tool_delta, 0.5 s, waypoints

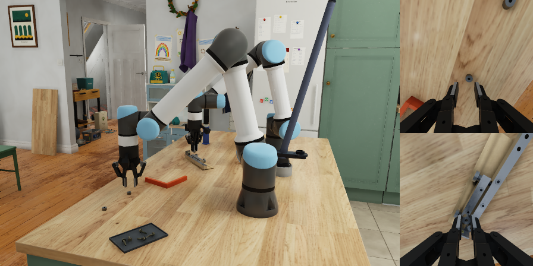R -25 446 1694, 0 100 1, -61 0 -80, 15. L -272 467 1234, 1 100 0, -100 1 -5, 30. Camera 522, 0 21 98, 100 -1 0

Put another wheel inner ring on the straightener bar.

R501503502500500500485 L503501502499500500500
